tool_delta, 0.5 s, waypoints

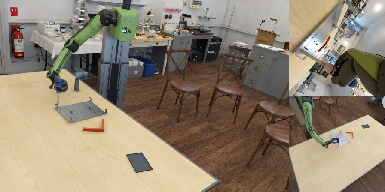R -478 750 1617, 0 -2 -100, 100 3 0, 25, tips 16 28 123, 23 68 125, 6 68 124, -10 43 56. Base. Camera 1657, 6 40 91, 99 -15 0

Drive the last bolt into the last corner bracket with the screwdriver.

R503499502501502500485t503535485i498480494m499481493r500500500 B500500500
